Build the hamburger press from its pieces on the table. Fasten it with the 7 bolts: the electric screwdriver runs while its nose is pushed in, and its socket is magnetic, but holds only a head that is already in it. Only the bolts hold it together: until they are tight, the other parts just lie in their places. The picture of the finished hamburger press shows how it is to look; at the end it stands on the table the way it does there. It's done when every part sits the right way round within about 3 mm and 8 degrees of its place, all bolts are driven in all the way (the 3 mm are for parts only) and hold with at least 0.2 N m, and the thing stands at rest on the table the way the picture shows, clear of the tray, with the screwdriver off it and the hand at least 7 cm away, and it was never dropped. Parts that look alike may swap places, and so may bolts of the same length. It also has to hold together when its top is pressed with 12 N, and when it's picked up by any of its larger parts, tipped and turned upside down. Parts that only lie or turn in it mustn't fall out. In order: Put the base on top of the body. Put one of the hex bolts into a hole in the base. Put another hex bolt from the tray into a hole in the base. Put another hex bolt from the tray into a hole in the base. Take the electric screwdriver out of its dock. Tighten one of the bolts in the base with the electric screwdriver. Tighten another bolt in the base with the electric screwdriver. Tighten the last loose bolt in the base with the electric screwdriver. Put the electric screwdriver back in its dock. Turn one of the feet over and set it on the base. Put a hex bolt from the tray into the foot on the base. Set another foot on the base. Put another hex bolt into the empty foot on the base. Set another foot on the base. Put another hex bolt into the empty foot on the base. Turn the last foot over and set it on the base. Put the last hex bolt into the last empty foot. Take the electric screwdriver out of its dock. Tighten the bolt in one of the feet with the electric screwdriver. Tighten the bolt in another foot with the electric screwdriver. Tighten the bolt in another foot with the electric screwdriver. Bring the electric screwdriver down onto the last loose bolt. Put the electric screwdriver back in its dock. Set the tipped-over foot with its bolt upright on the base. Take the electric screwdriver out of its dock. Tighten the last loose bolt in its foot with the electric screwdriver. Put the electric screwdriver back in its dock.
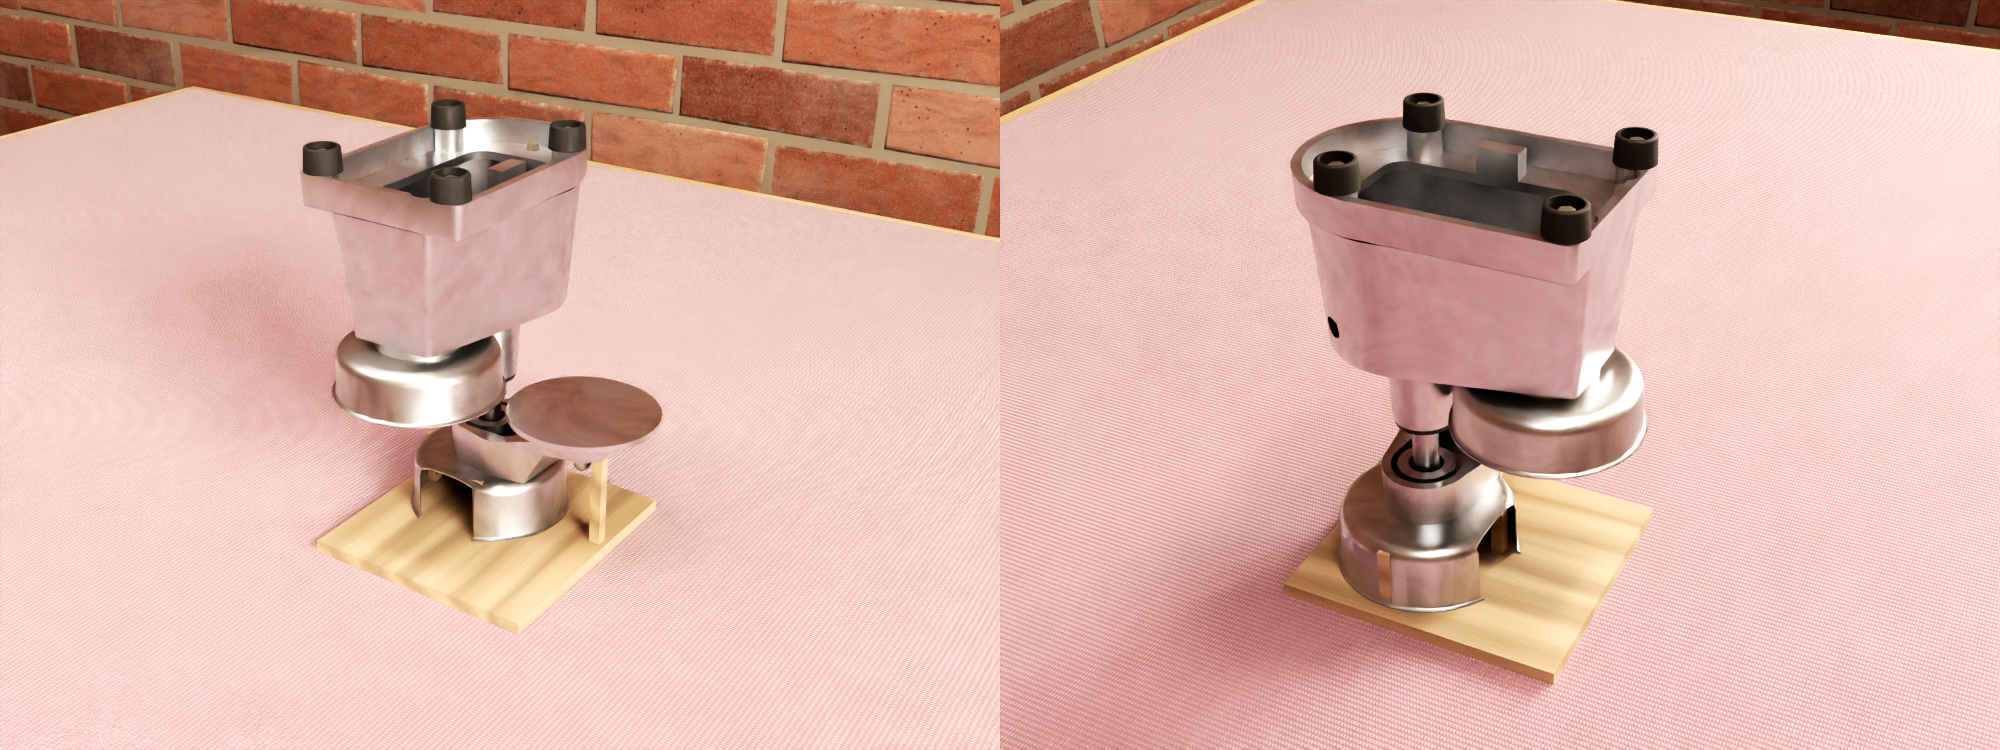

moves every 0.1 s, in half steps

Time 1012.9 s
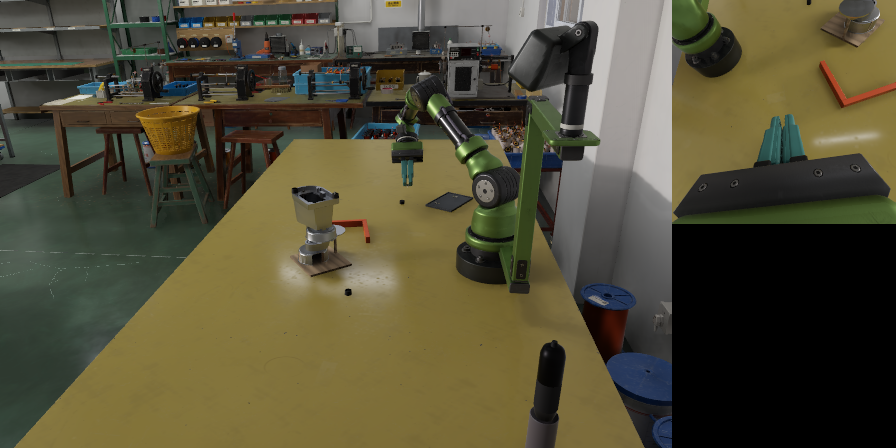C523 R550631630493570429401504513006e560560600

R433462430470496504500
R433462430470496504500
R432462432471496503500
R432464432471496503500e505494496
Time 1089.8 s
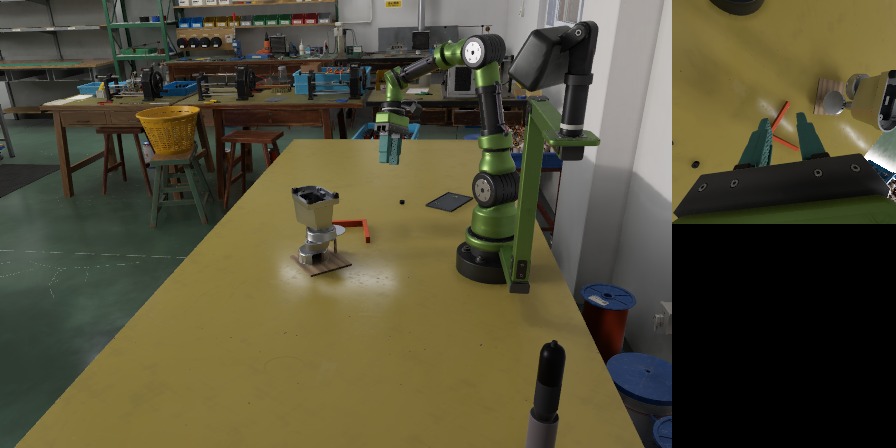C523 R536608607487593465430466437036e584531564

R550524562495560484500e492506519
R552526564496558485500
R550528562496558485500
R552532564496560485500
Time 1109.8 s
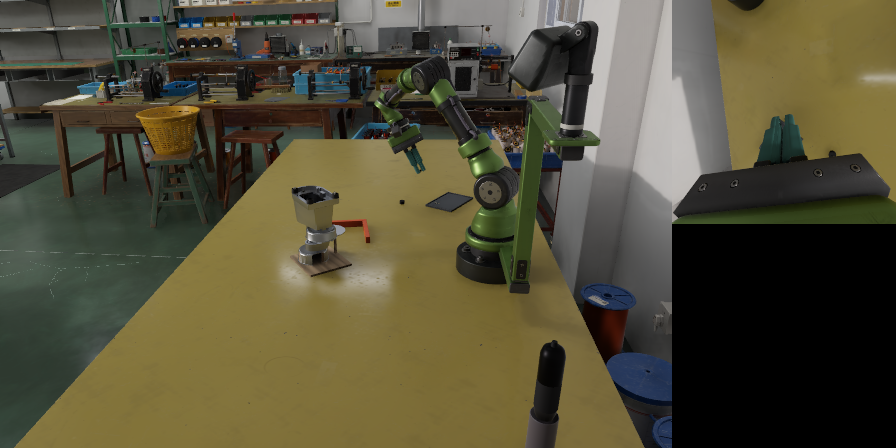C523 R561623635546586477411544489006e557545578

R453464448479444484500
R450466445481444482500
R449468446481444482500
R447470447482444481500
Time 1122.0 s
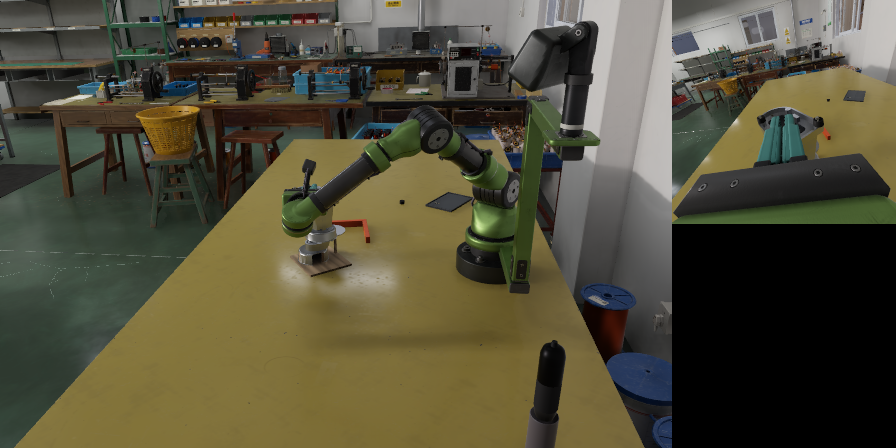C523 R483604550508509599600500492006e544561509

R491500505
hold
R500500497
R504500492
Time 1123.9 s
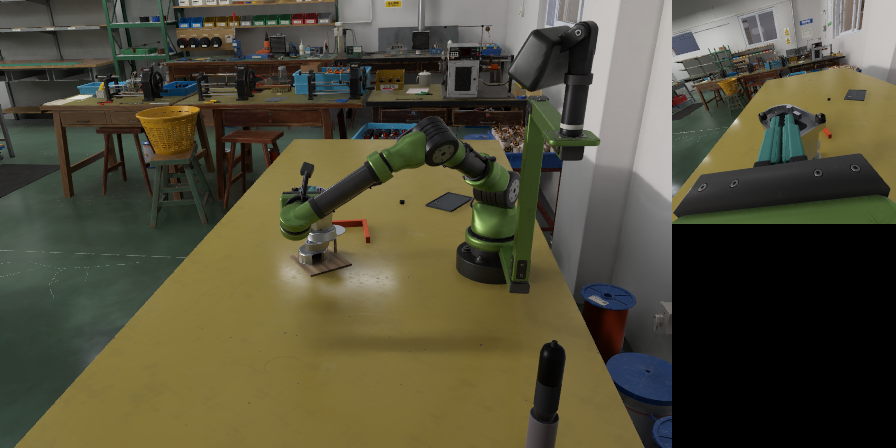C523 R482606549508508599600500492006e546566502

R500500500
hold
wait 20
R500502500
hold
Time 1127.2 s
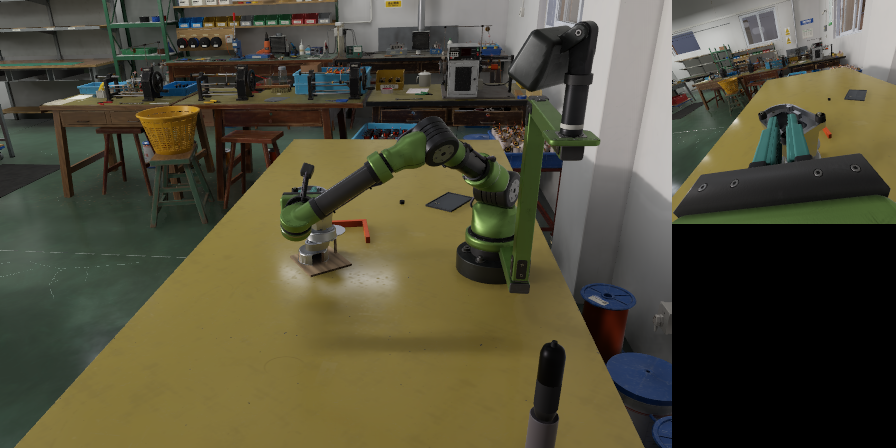C523 R482606549508508599600500492013e546566502

hold
hold
hold
hold
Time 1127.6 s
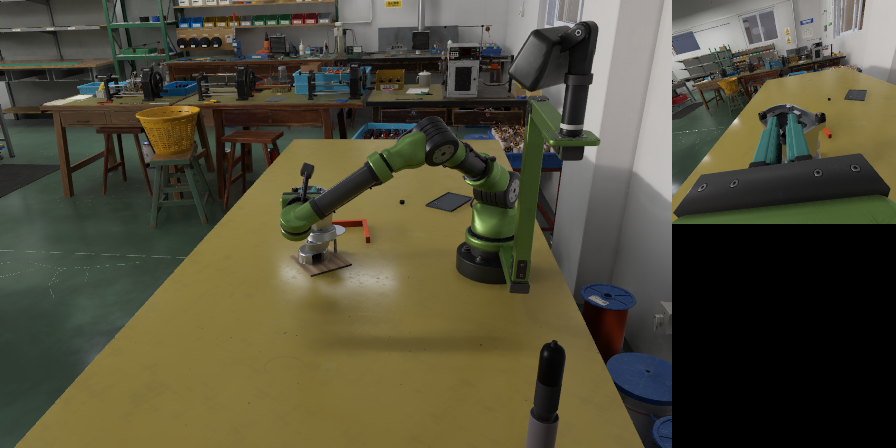C523 R482606549508508599600500492013e546566502

hold
hold
hold
Re504508489
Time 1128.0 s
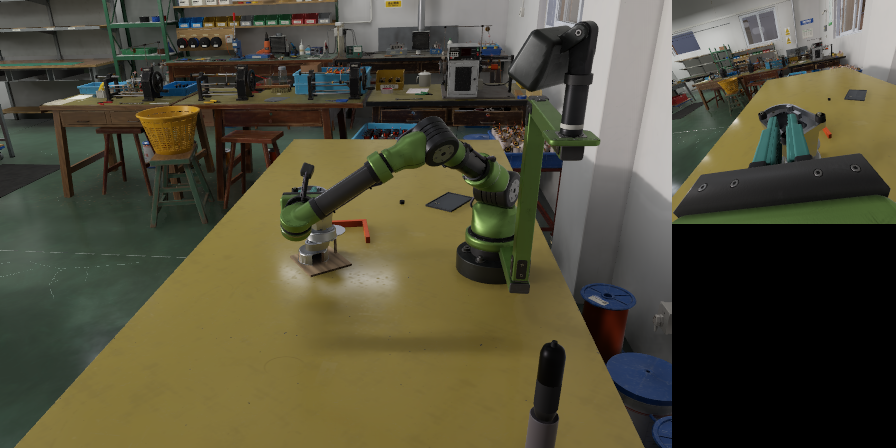C523 R482606549508509599600500492013e546566502

hold
hold
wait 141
R500498500
R498496501
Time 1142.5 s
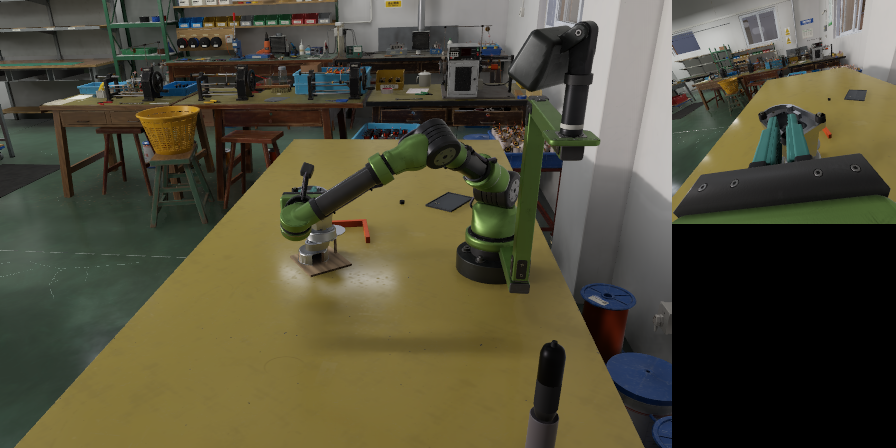C523 R482606549508508599600500492013e547567501

R500494500e496492511
R500490500
R501484502e500488513
R501482507498502501527
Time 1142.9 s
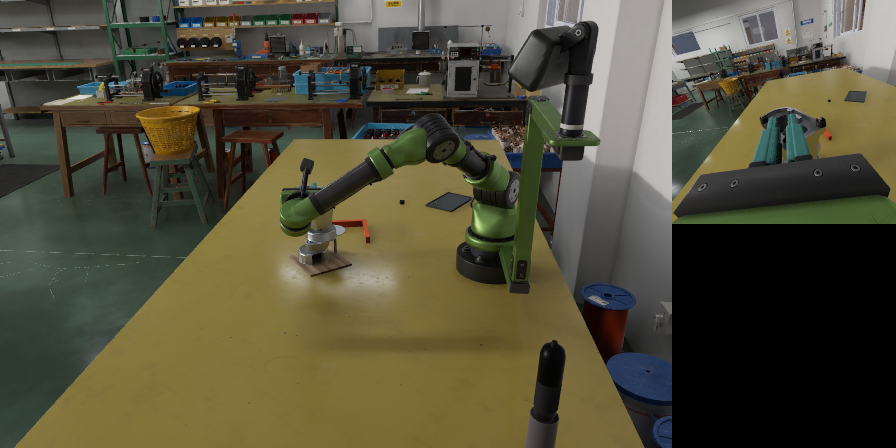C523 R482603550508509599600500492013e547564503

R501478517498506507500e495482522
R500476528497508513500
R501478546494512518500e489478537
R502482563492518525500
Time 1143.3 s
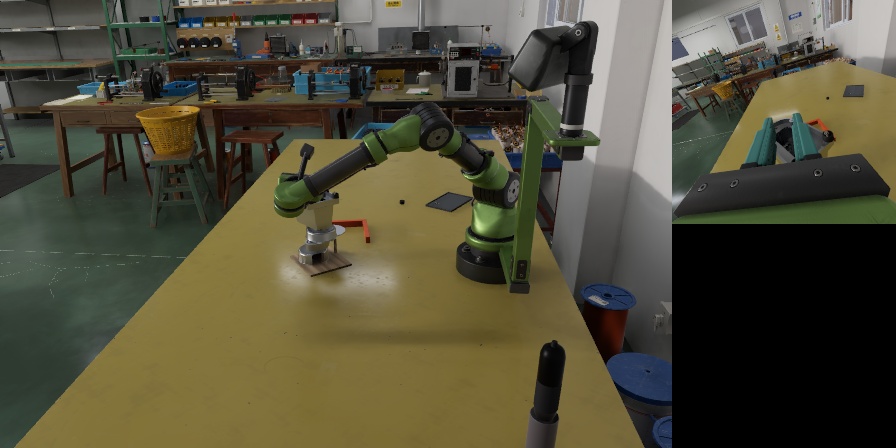C523 R482598558515514598598511483033e545560509

R503486577492522532500
R509488588492526538500
R514492594491530540500
R517498594491534543500
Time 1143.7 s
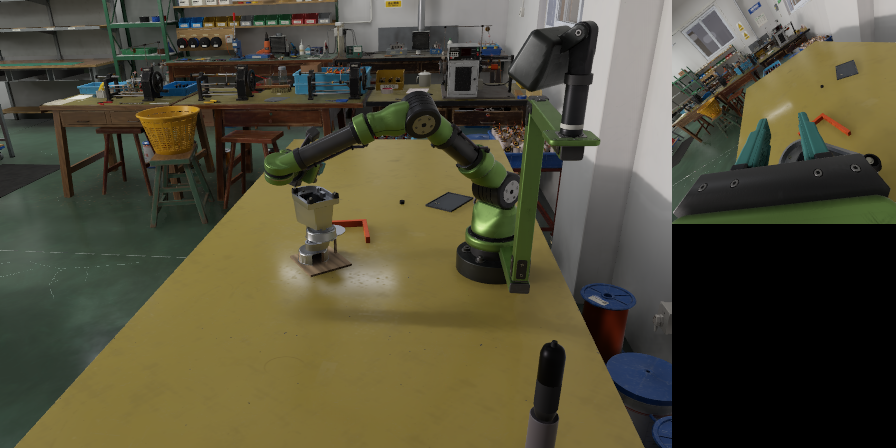C523 R485596578530526592585536462040e541556520

R520502592494536546500
R524506586495538545500
R528510583497538544500
R531512583500540544500
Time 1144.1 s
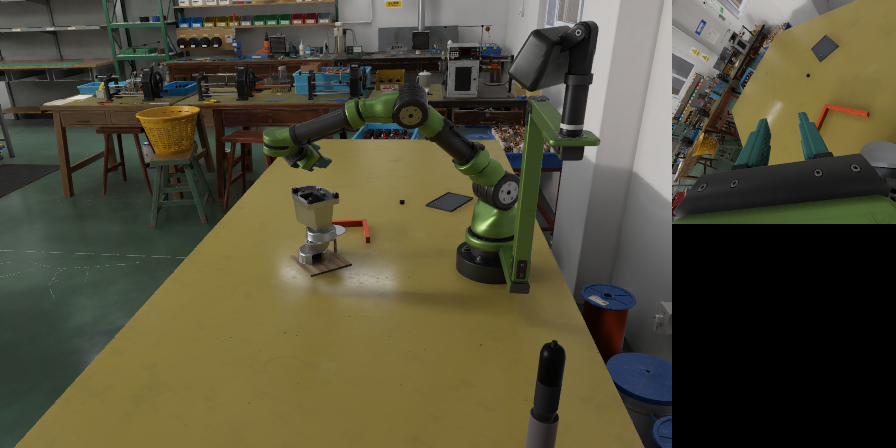C523 R490598597544542580553559440040e539554532

R537514581502542544500
R538516575502544544500
R538520569503544542500
R540526565504544540500
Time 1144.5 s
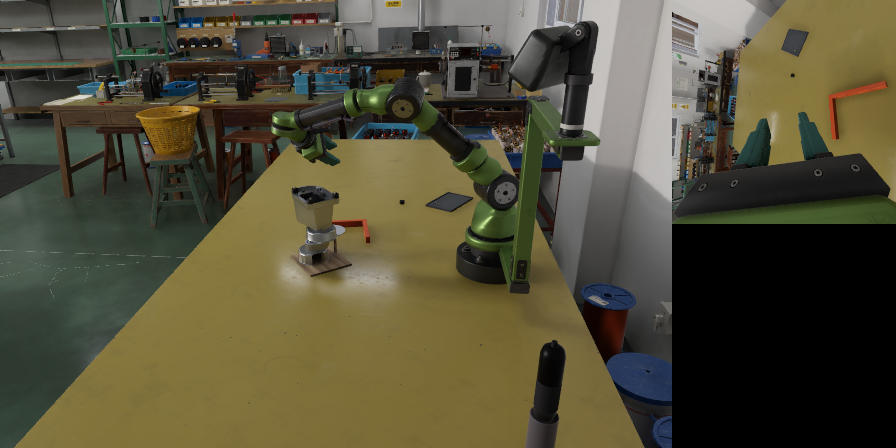C523 R498601612552555566514571431040e538553543

R539530561507546541500
R538532557507548538500
R538532554509548536500
R539530551509548536500
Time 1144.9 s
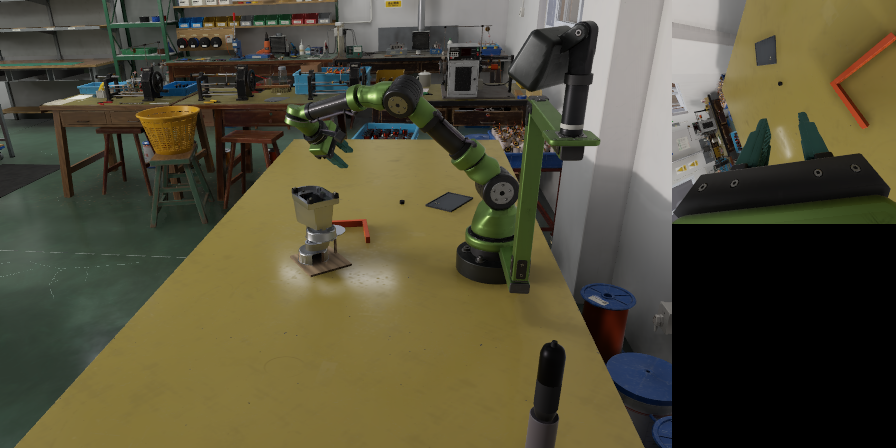C523 R507609626555568548463571441040e537553553

R540532550510548535500
R540534550511550532500
R541536547511552532500
R538538544512552531500
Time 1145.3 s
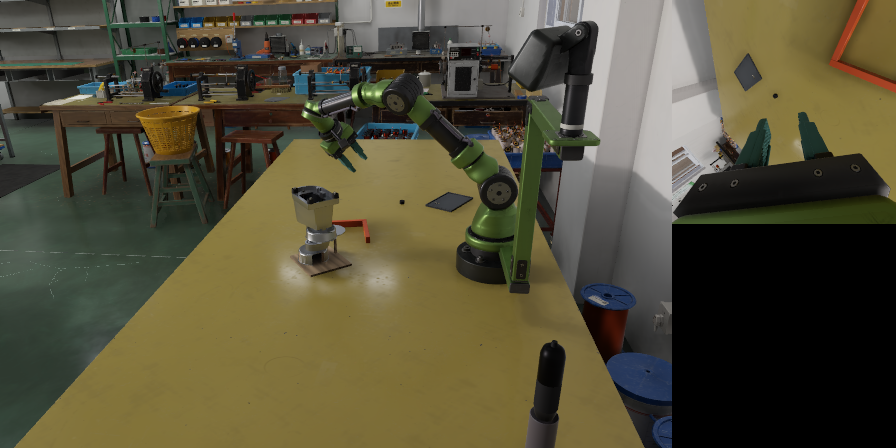C523 R516617637552579533427561469040e539553562

R538540541511552530500
R540542540513552528500
R541542539511554527500
R541542539511554527500
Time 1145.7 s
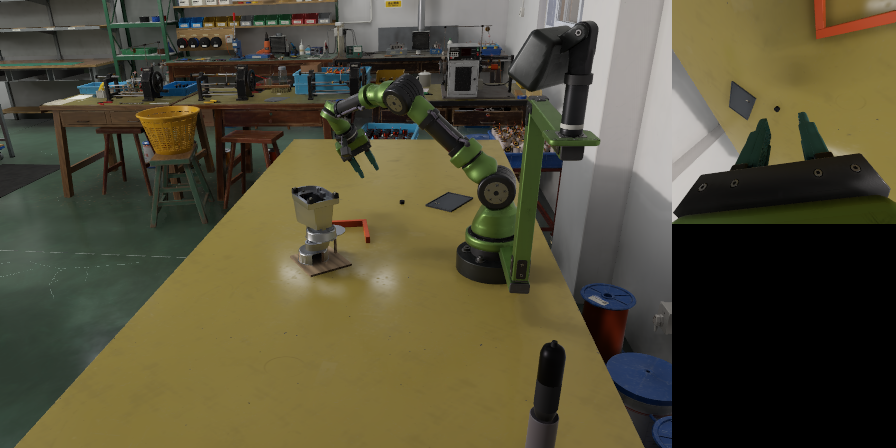C523 R525626646545587520411544508040e540555570

R541544539513554526500
R539544535512554524500
R539544535512554524500
R542546536513556523500
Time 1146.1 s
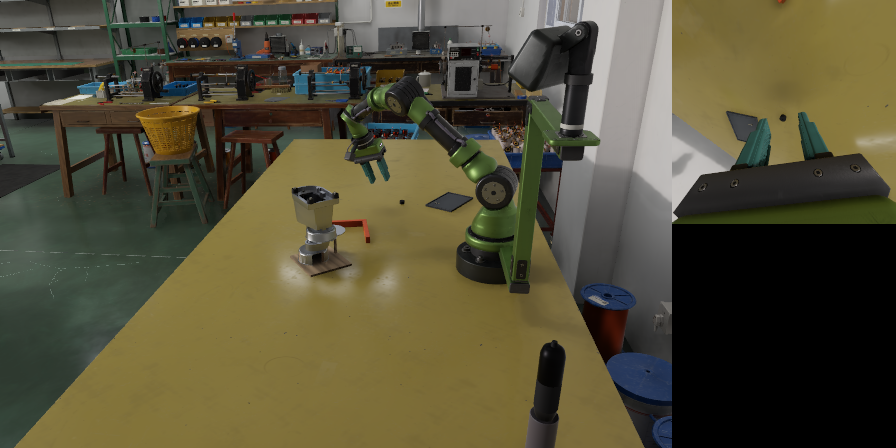C523 R534636654535593511417525549040e541557578

R543548534512556521500
R543548534512556521500
R539546533511554520500
R537544529509550518500
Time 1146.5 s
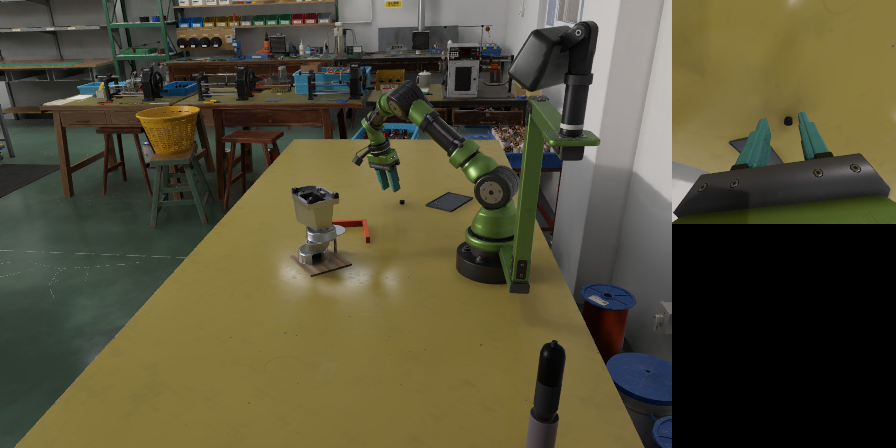C523 R543647661524597506443509581040e543561586

R531538526508542517500
R526528520507534512500
R518520513505524509500
R512514508502516506500
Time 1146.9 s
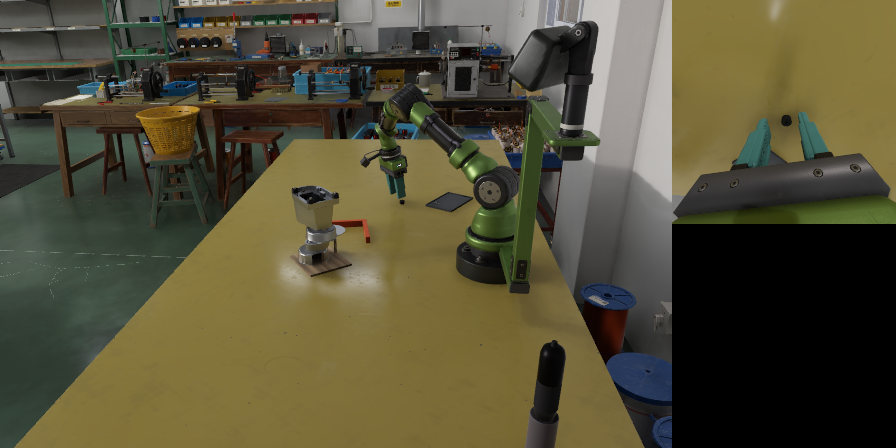C523 R549653665517598506463501593040e545563591

R507508505503508503500
hold
hold
hold
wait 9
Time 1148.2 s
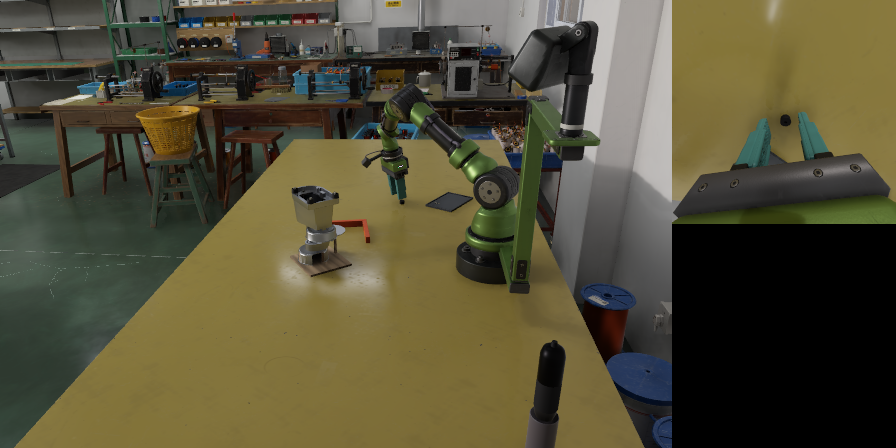C523 R549654666516598506465500594040e545563592

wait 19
R500500500500500500488
R501504502
R503508503
R503514503
R504518502
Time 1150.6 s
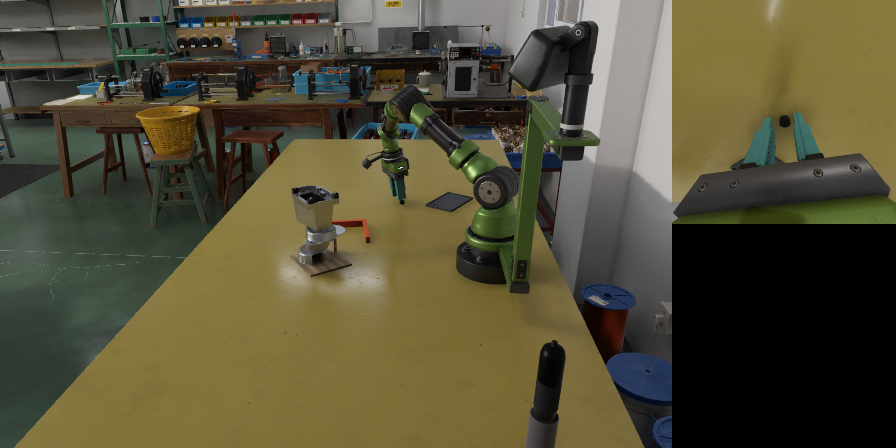C523 R550655666516598506465500594028e545564593

R503518500
R503518500
R501516502
R500514500
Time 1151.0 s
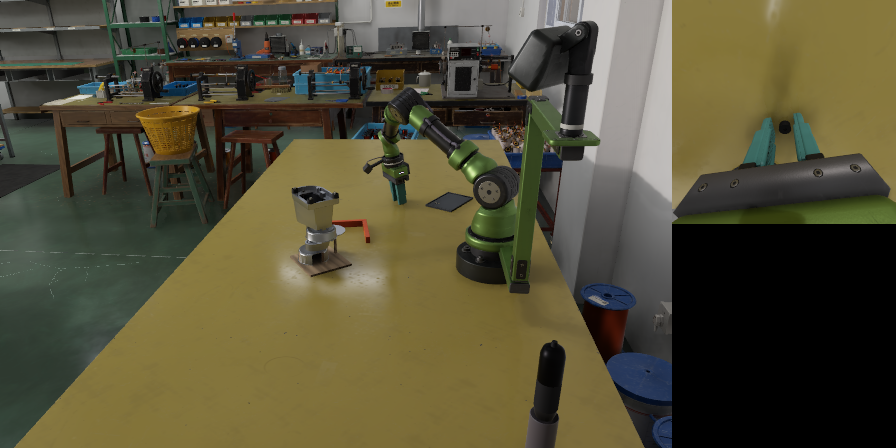C523 R550659666516598506465500594028e545566594

R500510500
R500506500
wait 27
R500502500500500500472
hold
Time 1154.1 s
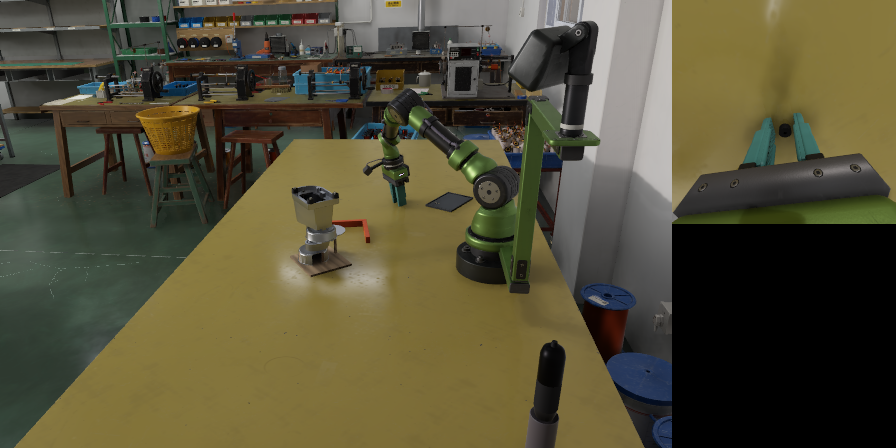C523 R550660666516598506465500594028e545567594

hold
hold
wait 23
R500498500
R500496500
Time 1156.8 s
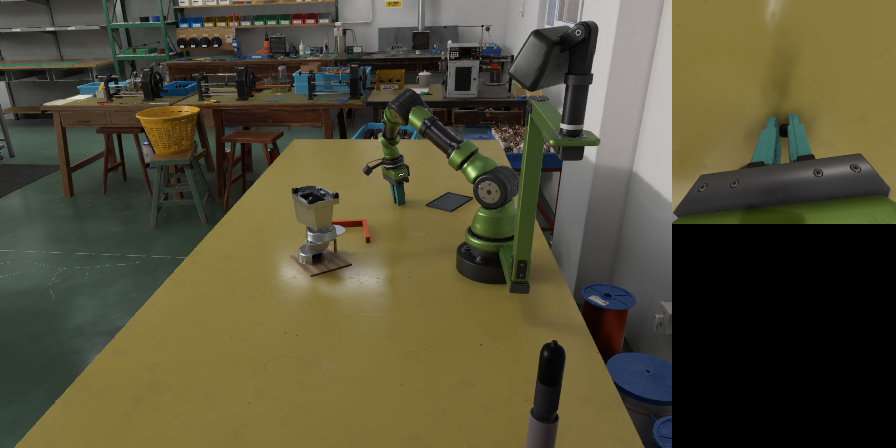C523 R550660666516598506465500594016e545567594

R499490498
R496488498498500504500
R488486494494500512500
R477486490492498519500
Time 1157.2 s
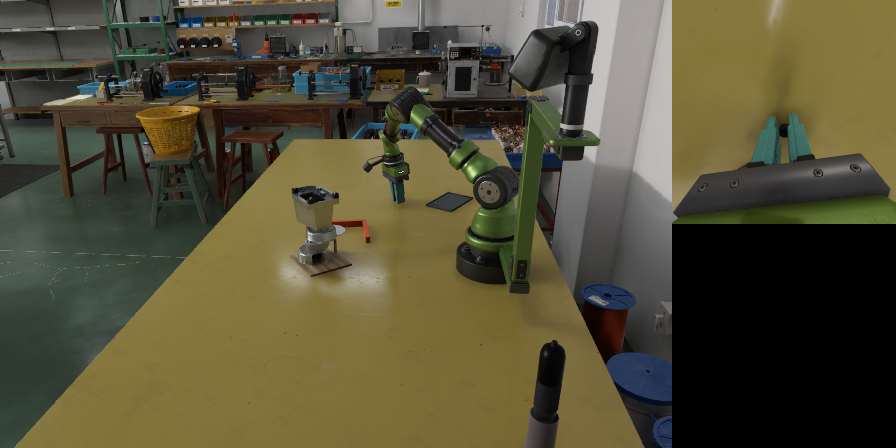C523 R549658666514599505465500594016e546565594

R466488484489498527500
R457492478483498537500
R446496474481498546500
R436498472479498553500
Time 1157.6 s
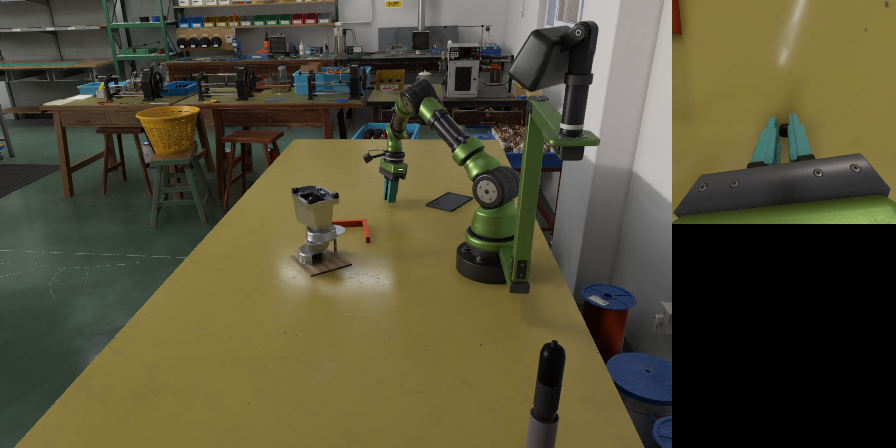C523 R539656661485599493463501593016e554561598

R434498469476498556500
R432494467477498557500
R434492469477498557500
R436492469477496557500e526532538
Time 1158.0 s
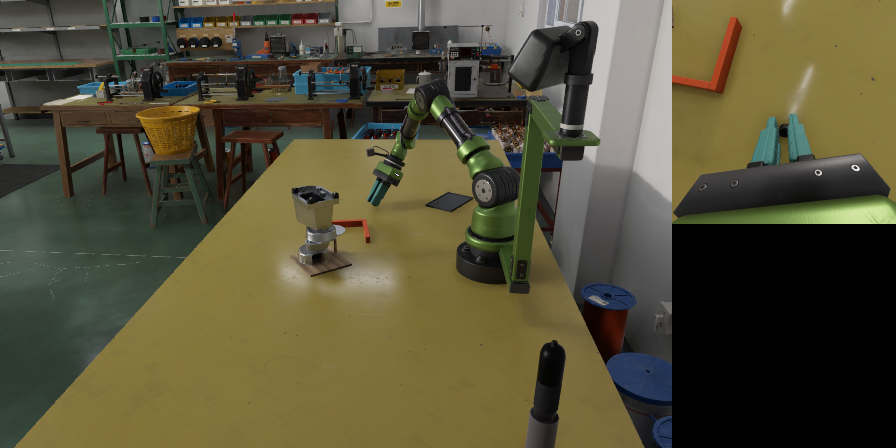C523 R524655654446581476461501592016e564563606

R442492473477496554500e508542532
R449494475481498549500e497544528
R458494480483498539500e494540521
R467494485487498531500e493534516
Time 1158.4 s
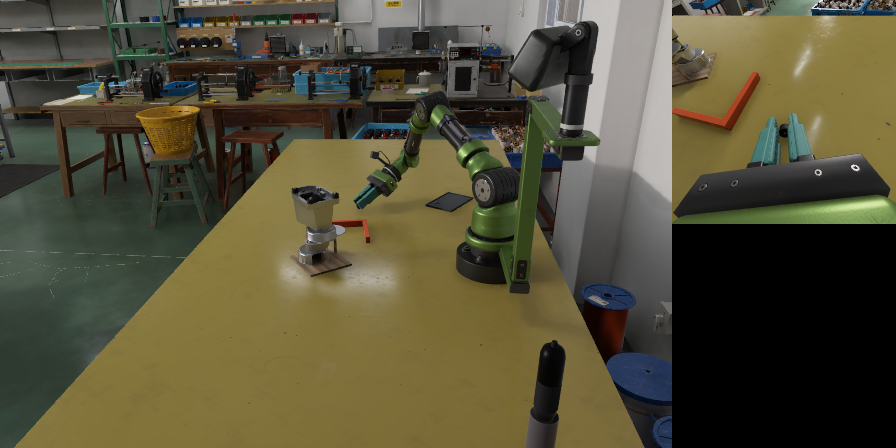C523 R513653649422551465459500591016e564572612

R478496492491500520500
R486498496494500512500e493514503
R495498497
hold
